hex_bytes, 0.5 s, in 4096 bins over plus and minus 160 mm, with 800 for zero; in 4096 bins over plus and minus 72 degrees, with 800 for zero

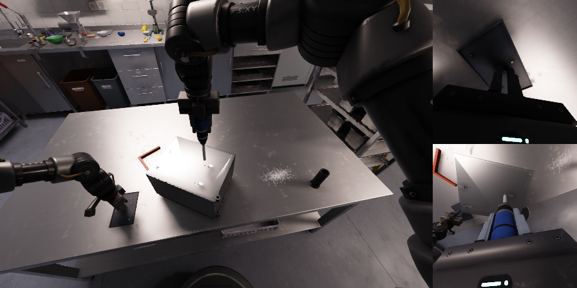R -47 352 398, 0 100 0, 100 0 1, 37. L -417 721 297, 0 100 -1, -84 1 54, 12. Base. Camera 1497, 0 73 68, 100 0 0

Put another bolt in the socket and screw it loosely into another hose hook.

800800800800800800FF07B57FD70F800800800E3A800800800
